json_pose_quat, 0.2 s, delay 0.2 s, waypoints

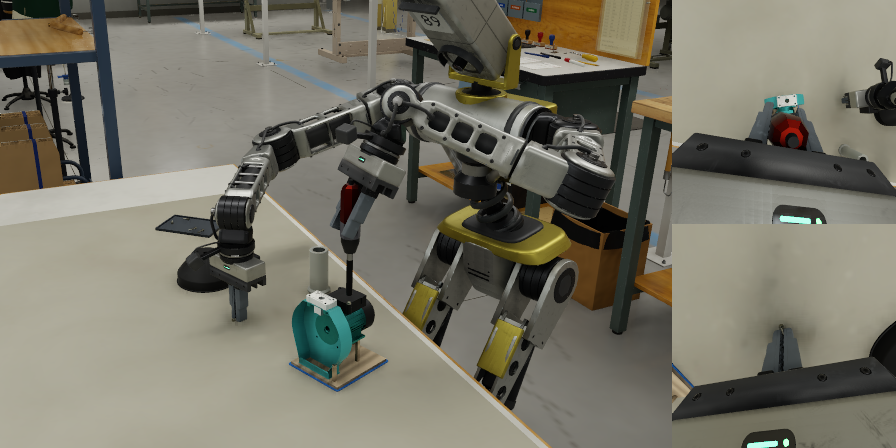R 550 -149 12, 0 0 -100, 7 -100 0, 3. L 525 117 270, 46 -12 -88, -27 -96 -1, 30. Base. Camera 1278 920 724, -62 -68 -38, -74 67 1
{"right": {"position": [0.550, -0.149, 0.012], "rotation": [0.001, 0.999, 0.037, 0.000], "gripper": 0.003}, "left": {"position": [0.525, 0.117, 0.270], "rotation": [0.030, 0.960, -0.131, 0.246], "gripper": 0.030}, "base": [0.000, 0.000, 0.000]}

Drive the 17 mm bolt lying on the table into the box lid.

{"right": {"position": [0.549, -0.150, 0.029], "rotation": [0.002, 0.999, 0.037, 0.000], "gripper": 0.006}, "left": {"position": [0.525, 0.117, 0.271], "gripper": 0.000}}
